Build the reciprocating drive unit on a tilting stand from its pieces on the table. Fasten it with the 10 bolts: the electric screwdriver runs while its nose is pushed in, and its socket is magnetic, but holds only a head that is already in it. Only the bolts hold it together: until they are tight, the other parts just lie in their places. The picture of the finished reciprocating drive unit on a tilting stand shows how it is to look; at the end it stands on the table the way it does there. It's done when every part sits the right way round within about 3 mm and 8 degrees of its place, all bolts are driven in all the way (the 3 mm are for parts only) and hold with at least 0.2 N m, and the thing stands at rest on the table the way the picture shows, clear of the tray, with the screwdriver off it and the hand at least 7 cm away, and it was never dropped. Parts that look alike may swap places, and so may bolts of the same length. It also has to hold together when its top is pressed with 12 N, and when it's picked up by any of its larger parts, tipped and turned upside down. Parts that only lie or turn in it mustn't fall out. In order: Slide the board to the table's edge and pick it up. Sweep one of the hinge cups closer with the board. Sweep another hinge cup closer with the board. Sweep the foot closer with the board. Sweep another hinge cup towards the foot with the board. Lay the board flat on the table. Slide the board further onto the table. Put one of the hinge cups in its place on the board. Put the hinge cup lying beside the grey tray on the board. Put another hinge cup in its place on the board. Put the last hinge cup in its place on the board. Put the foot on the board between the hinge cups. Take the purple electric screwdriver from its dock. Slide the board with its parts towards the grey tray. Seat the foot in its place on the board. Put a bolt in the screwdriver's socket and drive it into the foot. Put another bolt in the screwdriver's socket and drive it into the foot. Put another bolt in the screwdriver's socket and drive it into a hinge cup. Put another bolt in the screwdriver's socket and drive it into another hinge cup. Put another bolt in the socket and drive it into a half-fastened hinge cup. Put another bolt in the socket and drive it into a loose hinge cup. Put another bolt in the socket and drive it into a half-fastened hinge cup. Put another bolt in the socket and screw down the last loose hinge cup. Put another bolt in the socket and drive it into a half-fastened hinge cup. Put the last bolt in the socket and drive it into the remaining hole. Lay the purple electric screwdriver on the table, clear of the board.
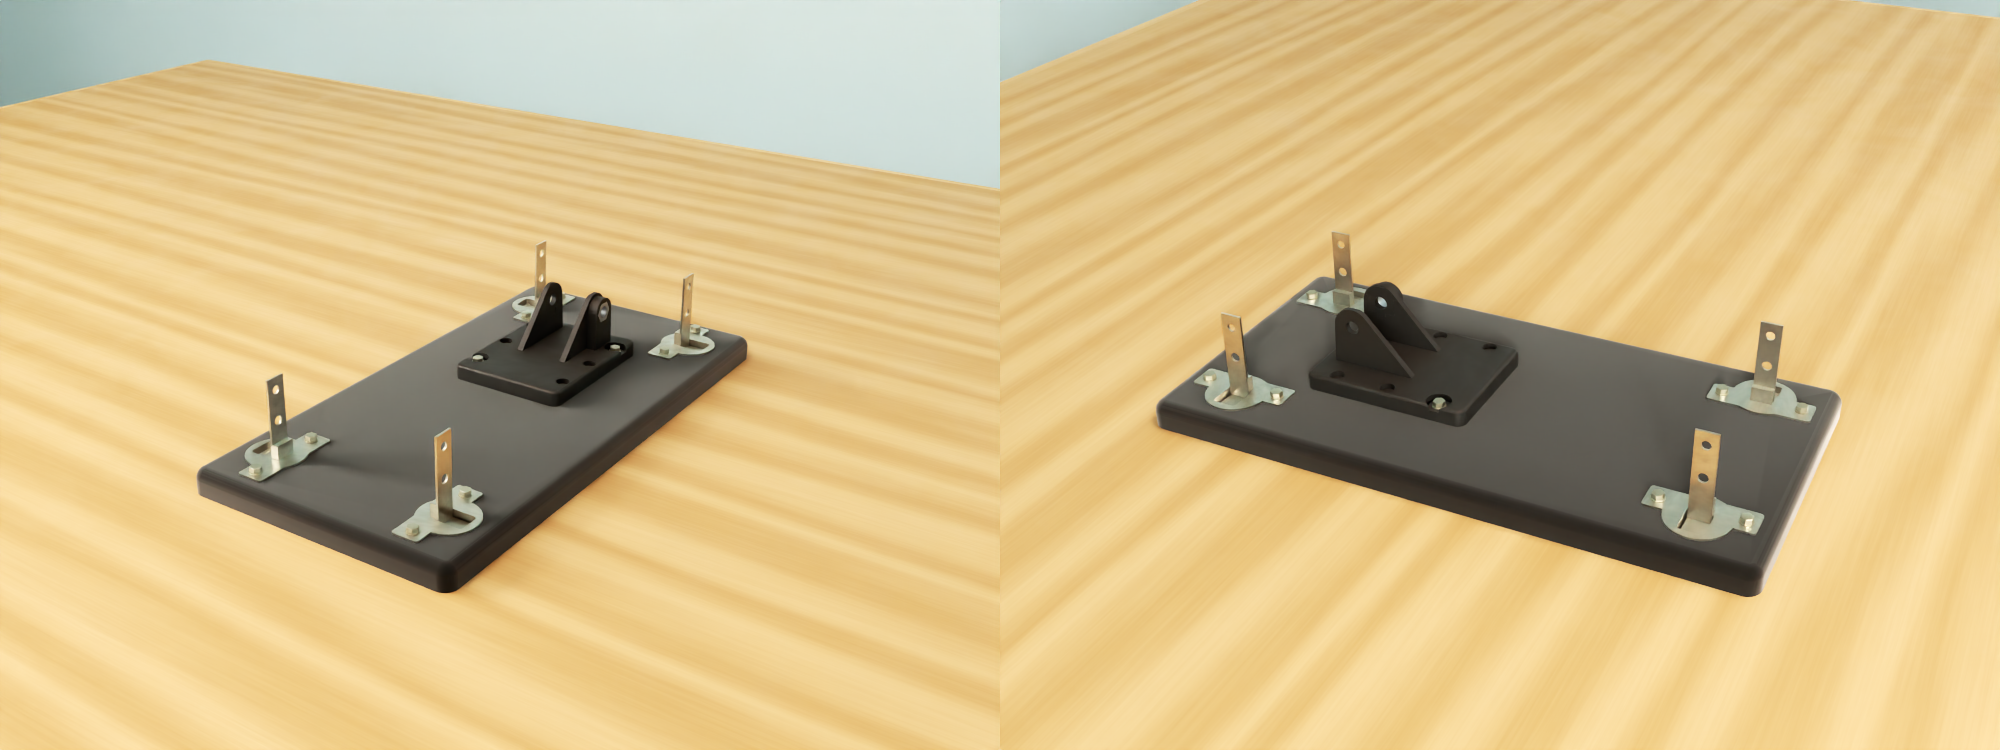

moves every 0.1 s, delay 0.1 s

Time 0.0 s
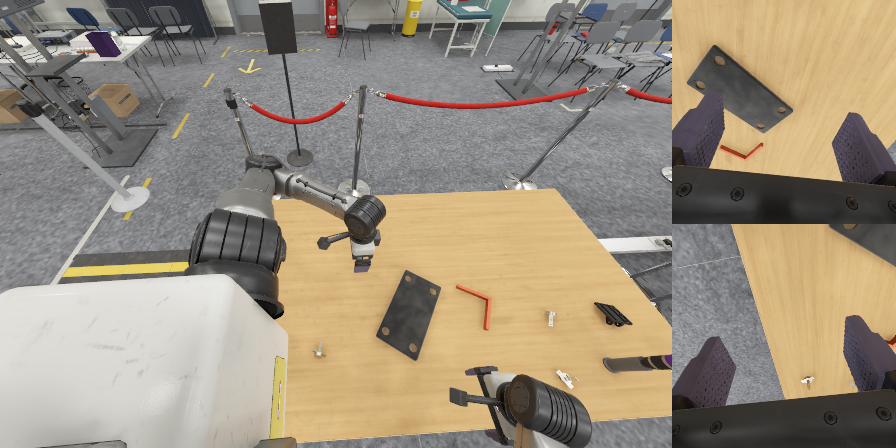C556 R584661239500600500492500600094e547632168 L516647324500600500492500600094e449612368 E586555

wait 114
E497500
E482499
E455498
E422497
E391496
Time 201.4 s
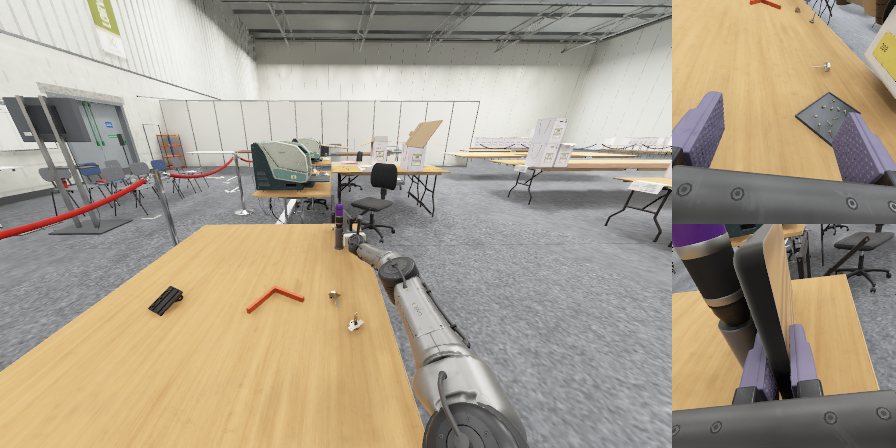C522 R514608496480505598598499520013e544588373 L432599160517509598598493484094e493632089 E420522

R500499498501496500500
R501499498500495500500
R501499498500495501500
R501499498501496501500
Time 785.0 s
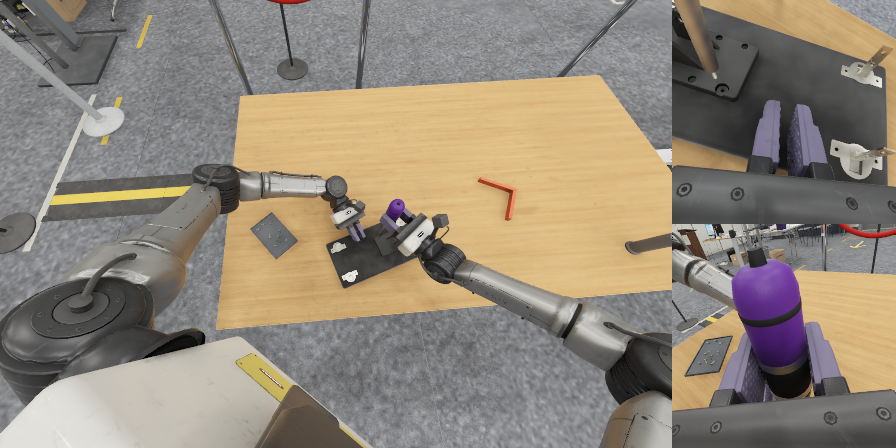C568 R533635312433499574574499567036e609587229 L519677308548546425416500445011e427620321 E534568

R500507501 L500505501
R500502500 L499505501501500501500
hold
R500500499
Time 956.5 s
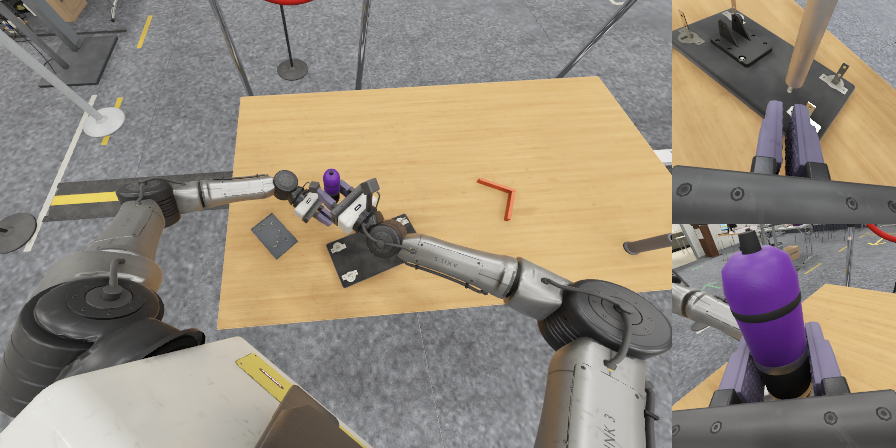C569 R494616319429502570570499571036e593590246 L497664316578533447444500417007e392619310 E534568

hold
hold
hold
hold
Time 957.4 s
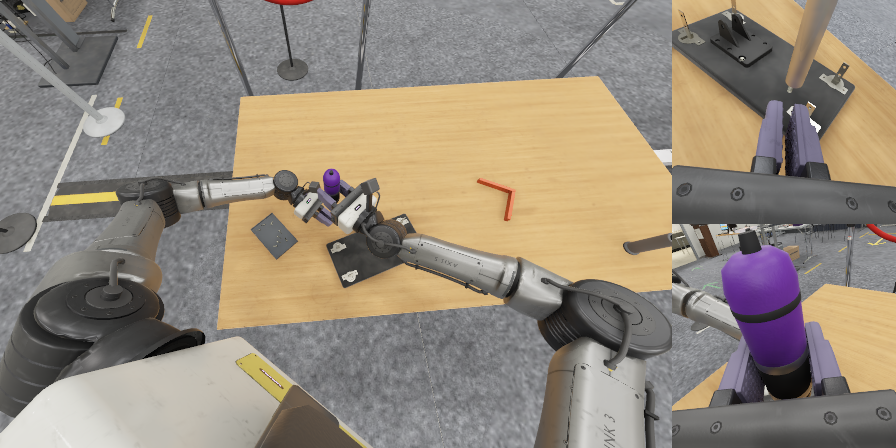C569 R494616319429502570570499571036e593590246 L497664316578533447444500417007e392619310 E534568

hold
hold
hold
hold
hold
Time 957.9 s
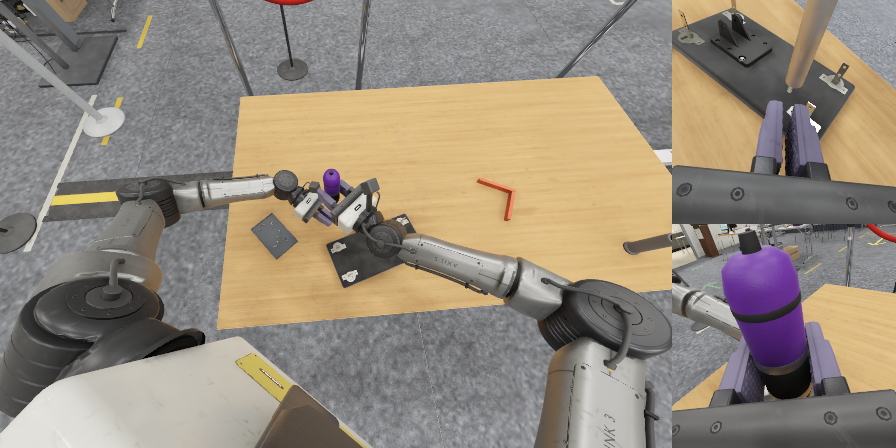C569 R494616319429502570570499571036e593590246 L497664316578533447444500417007e392619310 E534568

hold
hold
hold
hold
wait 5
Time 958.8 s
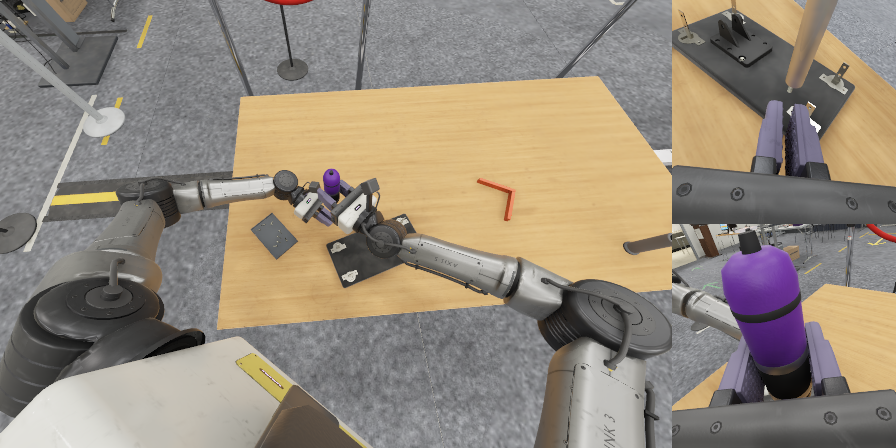C569 R494616319429502570570499571036e593590246 L497664316578533447444500417007e392619310 E534568

hold
hold
hold
hold
hold
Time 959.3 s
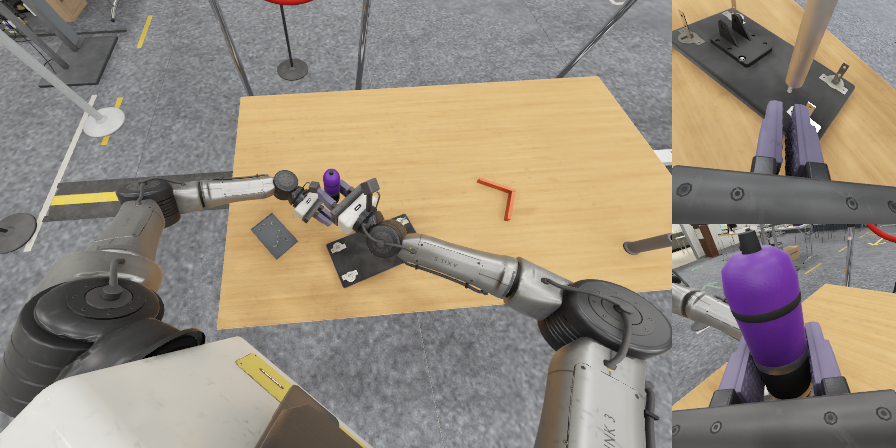C569 R494616319429502570570499571036e593590246 L497664316578533447444500417007e392619310 E534568

Re500497501
R499501500
R498503500
R498505500
R498505500
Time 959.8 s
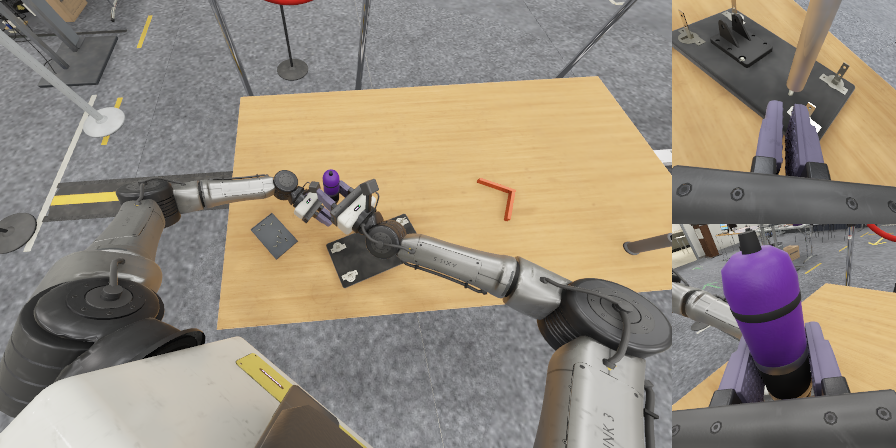C569 R494617319429502570570499571036e593590246 L497664316578533447444500417007e392619310 E534568

hold
hold
hold
hold
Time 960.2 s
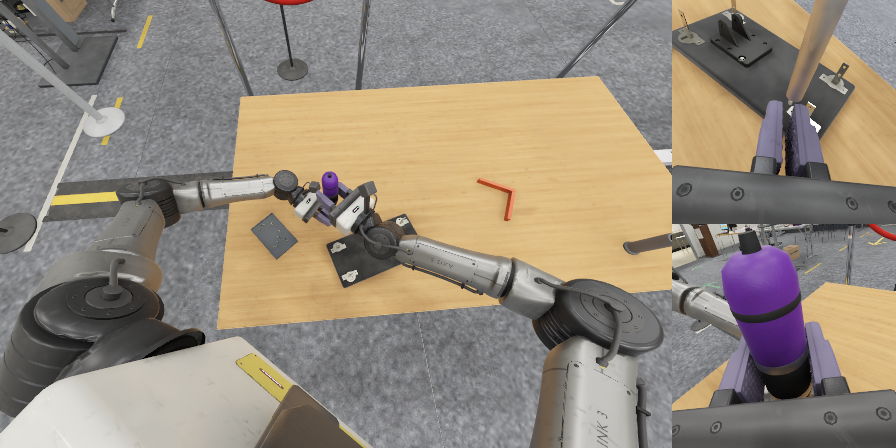C569 R493618319429502570570499571036e592591246 L497664316578533447444500417007e392619310 E534568

hold
hold
hold
hold
hold
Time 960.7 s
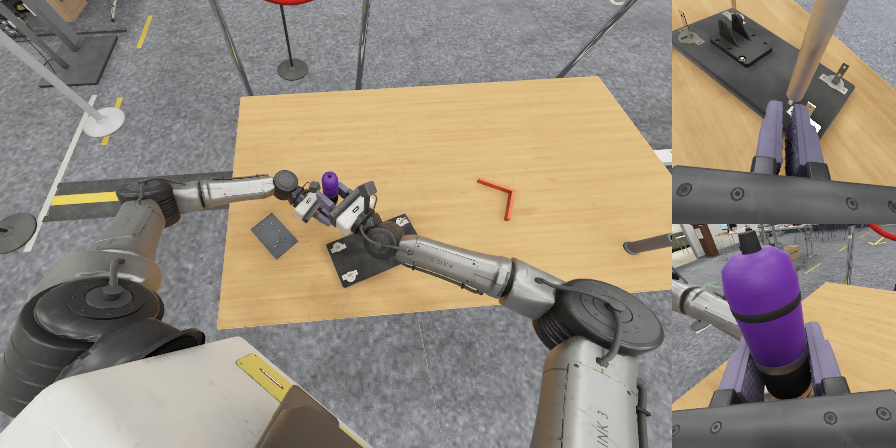C569 R493618319429502570570499571036e592591246 L497664316578533447444500417007e392619310 E534568

hold
hold
hold
hold
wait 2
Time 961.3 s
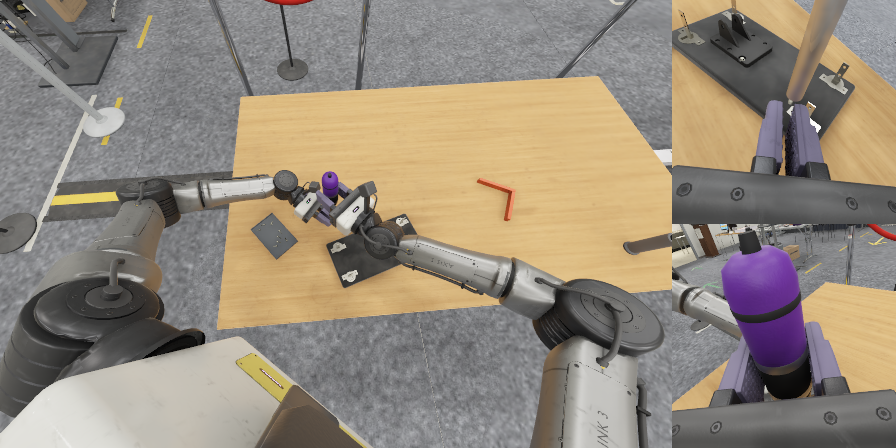C569 R493618319429502570570499571036e592591246 L497664316578533447444500417007e392619310 E534568

hold
hold
hold
hold
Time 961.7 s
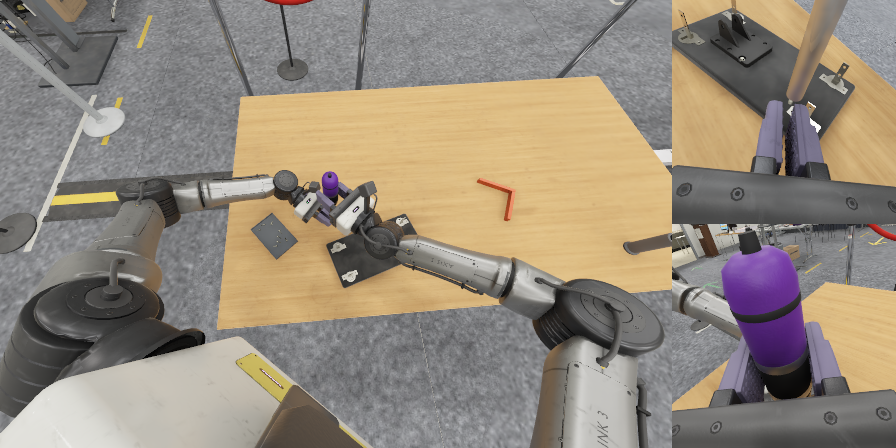C569 R493618319429502570570499571036e592591246 L497664316578533447444500417007e392619310 E534568

hold
R499500501
hold
R499501501
R499501501
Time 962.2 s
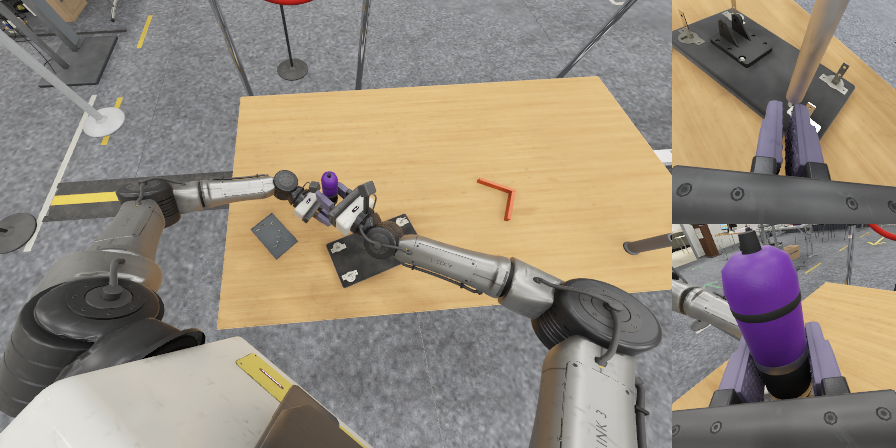C569 R493619319429502570570499571036e592591246 L497664316578533447444500417007e392619310 E534568

R499502500
R500502500
R500502500
R500502501
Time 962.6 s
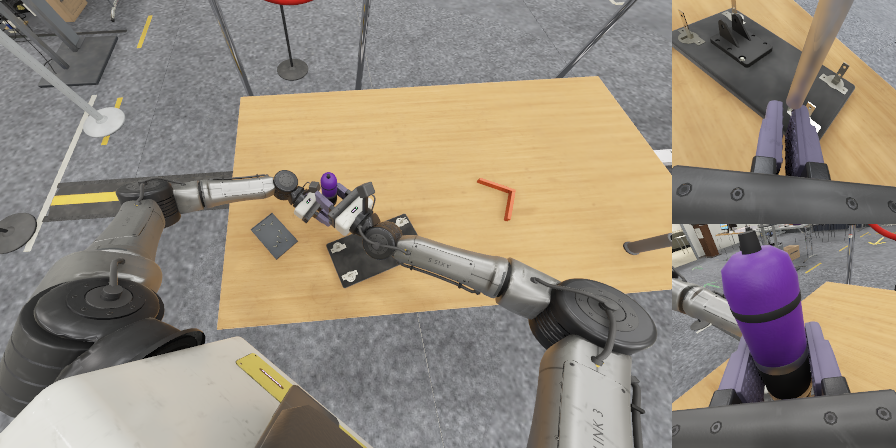C569 R493620319429502570570499571036e592592246 L497664316578533447444500417007e392619310 E534568

R500502500
R500502500
R500502500
R501502500
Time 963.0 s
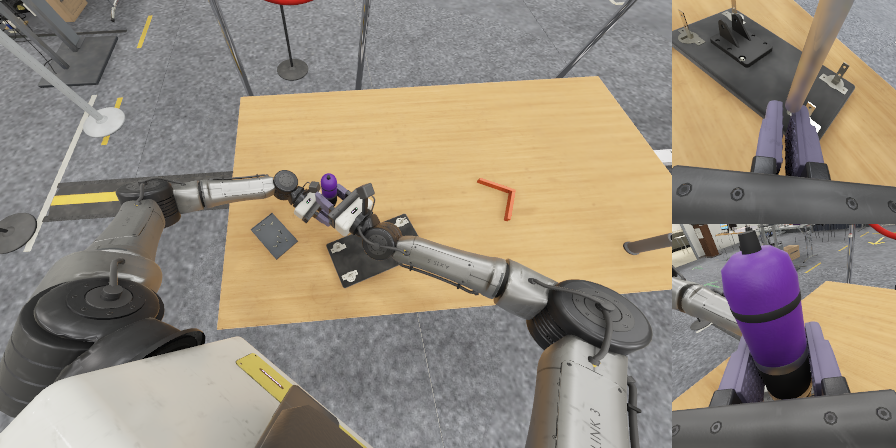C569 R493621319429502570570499571036e591594246 L497664316578533447444500417007e392619310 E534568

R501502500
R501502500
R500502500
R500499500 L500500500
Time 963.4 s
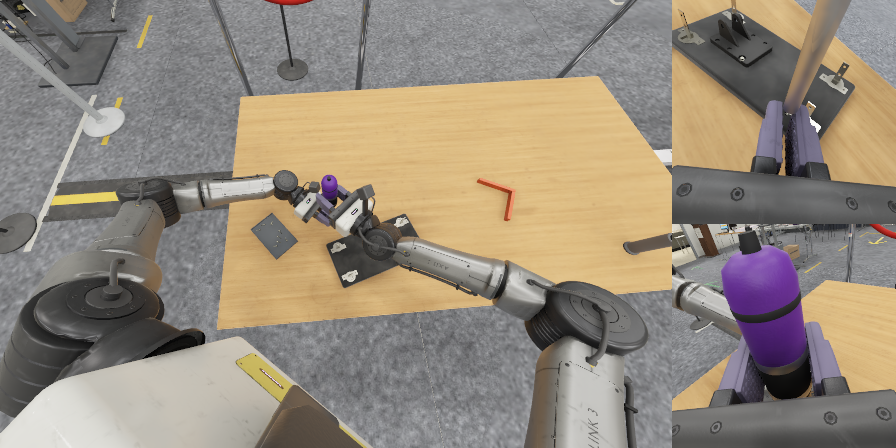C569 R493622319429502570570499571036e592594246 L497664316578533447444500417008e392619310 E534568

hold
hold
hold
hold
